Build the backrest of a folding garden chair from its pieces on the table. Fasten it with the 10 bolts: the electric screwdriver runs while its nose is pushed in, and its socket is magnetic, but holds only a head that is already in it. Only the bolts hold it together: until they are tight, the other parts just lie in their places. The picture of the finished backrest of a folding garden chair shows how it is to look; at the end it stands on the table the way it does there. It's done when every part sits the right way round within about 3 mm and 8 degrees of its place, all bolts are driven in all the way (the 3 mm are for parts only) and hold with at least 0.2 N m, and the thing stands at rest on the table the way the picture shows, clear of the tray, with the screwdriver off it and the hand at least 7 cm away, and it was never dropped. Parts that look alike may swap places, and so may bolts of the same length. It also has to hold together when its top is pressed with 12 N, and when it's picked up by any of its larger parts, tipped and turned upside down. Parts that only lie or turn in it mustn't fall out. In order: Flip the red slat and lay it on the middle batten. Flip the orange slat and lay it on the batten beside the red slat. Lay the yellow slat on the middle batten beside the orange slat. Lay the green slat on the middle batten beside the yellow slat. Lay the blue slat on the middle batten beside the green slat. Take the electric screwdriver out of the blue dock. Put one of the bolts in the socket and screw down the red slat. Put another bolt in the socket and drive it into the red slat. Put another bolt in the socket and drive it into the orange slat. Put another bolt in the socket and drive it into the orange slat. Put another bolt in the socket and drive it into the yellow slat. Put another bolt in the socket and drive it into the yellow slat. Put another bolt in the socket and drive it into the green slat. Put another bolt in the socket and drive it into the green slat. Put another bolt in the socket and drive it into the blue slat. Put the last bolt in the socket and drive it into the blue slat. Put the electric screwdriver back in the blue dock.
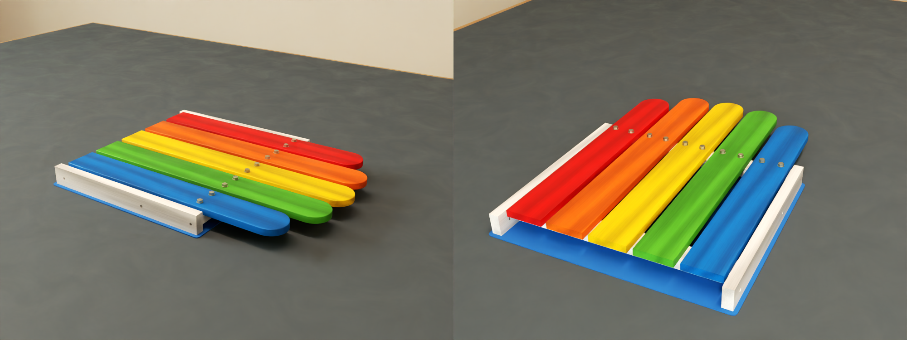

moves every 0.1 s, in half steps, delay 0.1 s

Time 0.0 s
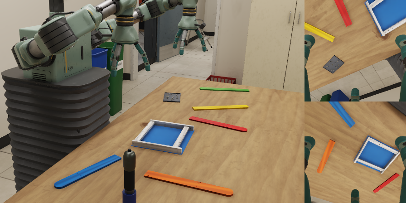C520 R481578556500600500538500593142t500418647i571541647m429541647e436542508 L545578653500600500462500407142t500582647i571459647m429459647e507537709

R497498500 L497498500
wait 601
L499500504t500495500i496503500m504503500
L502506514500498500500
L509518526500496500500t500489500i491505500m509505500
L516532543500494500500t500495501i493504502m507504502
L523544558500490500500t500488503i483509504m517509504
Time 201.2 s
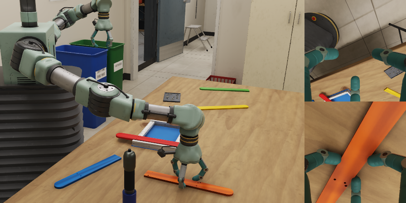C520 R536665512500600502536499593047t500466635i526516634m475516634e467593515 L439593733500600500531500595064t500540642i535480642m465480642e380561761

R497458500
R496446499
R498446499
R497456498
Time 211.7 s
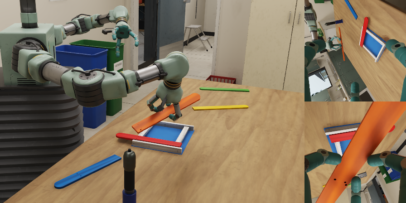C520 R516615560489583555432453556046t500466635i526516634m475516634e458581501 L472581673511545411453581535113t500566648i555468648m445468648e406572756

R456446599546446464500 L553520398440486533500
R457448602546446459500 L548518409445490529500t500497499i497502499m503502499
R456448604549448456500 L540516423454492524500t500497499i497502499m503502499
R453452607549452452500 L531512443466494517500t500496499i497502499m504502499
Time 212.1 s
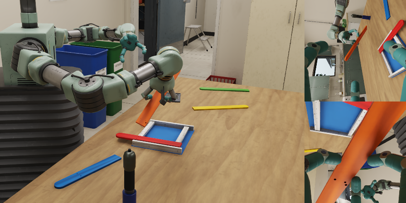C520 R509606578485568572409463516046t500466635i526516634m475516634e459586502 L482583655513513402435576502104t500561647i551470648m449470648e417585751

R452456606550456450500 L519508460476496513500t500495500i496502500m504502500
R452462606551460446500 L508502479t500495500i495503499m505503499
R452464606552462444500 L501500491t500495500m505503499
R452468606553466442500 L498498499498500499500t500495500i495503500m505503500
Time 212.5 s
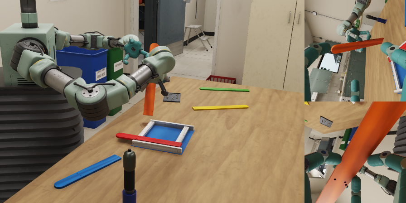C520 R501598597482549585402494482046t500466635i526516634m475516634e460596507 L486585649514501401430570490092t500556647i546473647m454473647e420590748

R452470606555470441500 L497498500t500494500i495503500m505503500
R453474607554476438500 Lt500494500i495503500m505503500
R456476604553480439500e503584571 Lt500493499i494503499m506503499
R460478594547486445500 Lt500493499i494504499m506504499
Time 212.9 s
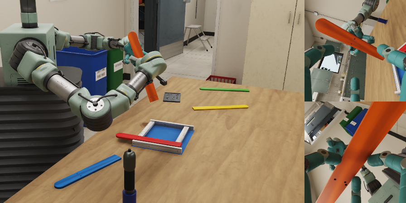C520 R492592617479527594412538470046t500467635i526516634m475516634e462609516 L486585649514500401430571490079t500549647i541477647m460477647e420591748

R465480581541490453500 Lt500499500i501500500m499499500
R470486560530494465500
R478490538520496475500
R487494518 Lm498499500
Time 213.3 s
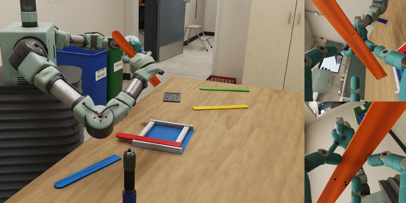C520 R487589631478510597429566477046t500467635i526516634m475516634e461618526 L486585649514500401430571490076t500546646i540477647m460477647e420590748

R494496505505498493500 Lt500501500
hold
hold
hold
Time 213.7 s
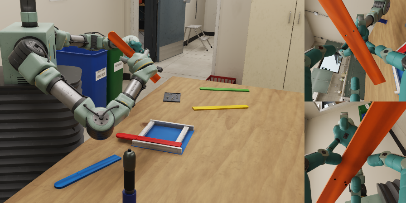C520 R486589632478508597432570479046t500467635i526516634m475516634e461619527 L486585649514500401430571490078t500547646i541477647m459476647e420590748

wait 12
L499498492
L502496484
L503496472
L505498462498500499500
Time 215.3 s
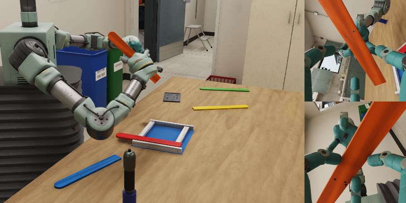C520 R486589632478508597432570479046t500467635i526516634m475516634e461619527 L487585647514500401430571490078t500547646i541477647m459476647e422591747

L504500456
L504500456
L502498460
L501496464
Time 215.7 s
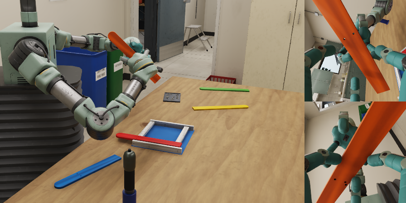C520 R486589632478508597432570479046t500467635i526516634m475516634e461619527 L488585640514499401430571490078t500547646i541477647m459476647e426592744

L502496470
L502498477
L500498486
hold
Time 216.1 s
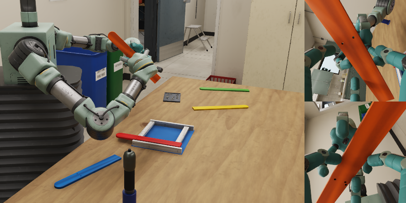C520 R486589632478508597432570479046t500467635i526516634m475516634e461619527 L489585635514499401430571490078t500547646i541477647m459476647e429592742

hold
Lt500498500i498500500m501501500
Lt500495500i495502500m504503500
hold
Lt500496500m504502500
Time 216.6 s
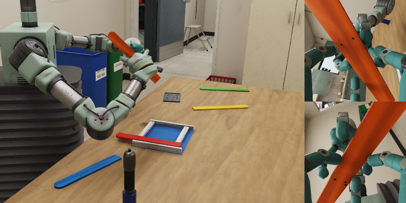C520 R486589632478508597432570479046t500467635i526516634m475516634e461619527 L489585635514499401430571490071t500543647i537478647m462478647e429592742

Lt500496499i496503499m505502499
L497498498t500493499i491505498m509505498
Lt500492499i489506498m510506498
Lt500491499i490506498m510506498
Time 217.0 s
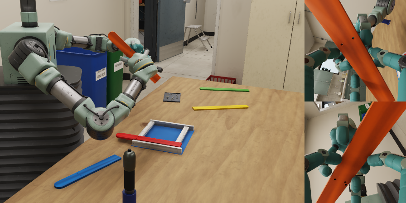C520 R486589632478508597432570479046t500467635i526516634m475516634e461619527 L489585635514499401430571489058t500538646i531482645m468481645e429592742

Lt500490498i490506498m510506498
hold
Lt500489498i493506498m507506498
Lt500488497i495507498
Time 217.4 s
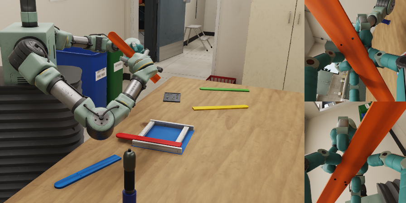C520 R486589632478508597432570479046t500467635i526516634m475516634e461619527 L488585635514499401430571490043t500534646i522484644m478484644e429592742

Lm503507499
Lt500489497i497508498
Li498508499m502508499
hold
Li498509498
Lm501508498
hold
Li499508498
Lm501508499
hold
Rt500504498 Lm500508499
Rt500503499i500499500m499498500 Li500509499
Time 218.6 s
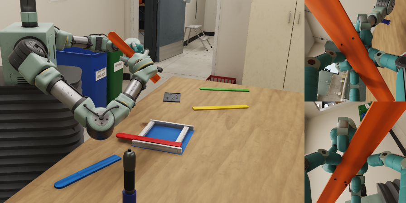C520 R486589632478508597432570479046t500467635i526516634m475517634e461619527 L489585635514499401430571490043t500534646i522485645m477485645e429592742

R498496499t500501499i502500500m497500500 Li494505497m506505497
Rt500500499i504500501m496500501
Rm496500501
Ri504500501m496500501 Lt500489497i496506498
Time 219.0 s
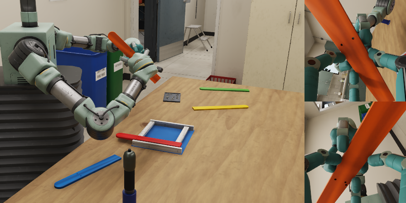C520 R486588632478508597432570479049t500466634i527517635m473517634e461619527 L489585635514499401430571490041t500534646i520485644m479485644e429592742

R497498498t500498502i505501502m495501503
R498498496t500497503i504502502m495501503 Li497506499
R497496493i504502504m494502505 Lm503506499
R500496490t500497504i501501503m497502504
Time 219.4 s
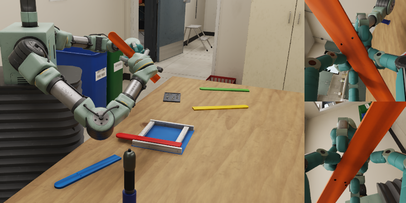C520 R486588632478508597432570479058t500464636i533518638m467518638e461619527 L489585635514499401430571490038t500533646i518485644m481485644e429592742

R499496487i501501503m499501503 Lm502505499
R500496483t500498504i501501503m500501502
R502496480
R503494475
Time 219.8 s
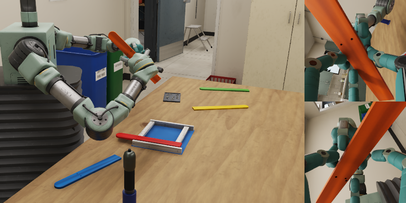C520 R486588629478508597432570479063t500461641i535520641m465520641e461618525 L489585635514499401430571490038t500533646i518485644m481485644e429592742

R503494475
R500496483
R497498490
R497498498
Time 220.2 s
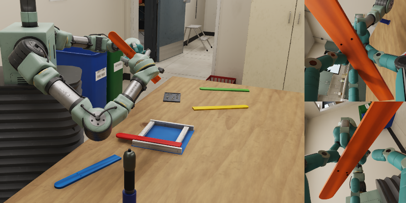C520 R487588626478508597432570479064t500461641i535520642m465520642e460618523 L489585634514499401430571490038t500533646i518485644m481485644e429592742

hold
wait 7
R500496490
R503496478
R507494456497502500500
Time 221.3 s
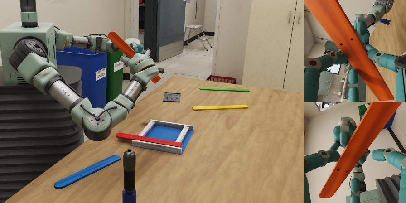C520 R487588624478508597432570479064t500461641i535520642m465520642e459618522 L489585635514499401430571489038t500533646i518485644m481485644e429592742

R509494435493502503500
R505488413487502505500 L498498499501500498500
R499482398476502510500 L498500499503500495500
R490476387464504513500 L497508500510500485500
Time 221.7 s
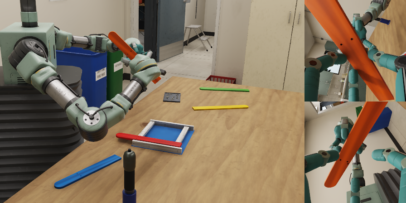C520 R489587613479512597430568476064t500461641i535520642m465520642e457615515 L489585635514500401431571490038t500533646i518485644m481485644e429592742

R481474381453506518500 L495518504520502472500
R475474379444510519500 L493532507531506456500
R471478381440514519500 L490544510545510441500
R473482383437516519500 L489554512553516429500
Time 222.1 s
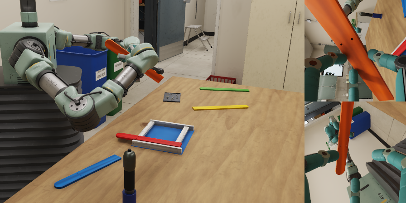C520 R485583589481542589421548461064t500461641i535520642m465520642e451593496 L488591635513513402450586505038t500533646i518485644m481485644e429588742

R474486385437518519500 L488562514560522422500m502505498
R476488385437522516500 L489568512561530421500i498506498
R481492386438524515500 L489572512564536420500
R484498385437526512500 L489572512562544424500
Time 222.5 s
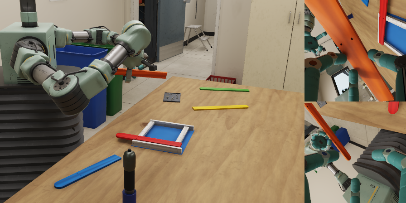C520 R482582568485571569412523458064t500461641i535520642m465520642e444578488 L486604638511543410499590543038t500533646i518485644m481485644e431579742

R484506385439528510500 L487570511562550426500
R481512386441530507500 L490570510560556432500
R476516385442530503500 L490570507561562435500
R471522389443532501500 L490572507561568442500
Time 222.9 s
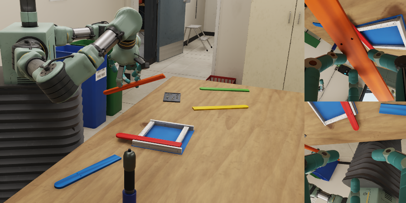C520 R479585546491590542404504471064t500461641i535520642m465520642e437569483 L485619640509569428552558563038t500533646i518485644m481485644e437572738

R469526392444532499500 L489574509560572447500
R465528404448530497500 L489576512558578453500
R466526417453526496500 L489578512558582460500
R469520436463520496500 L489578512556586466500
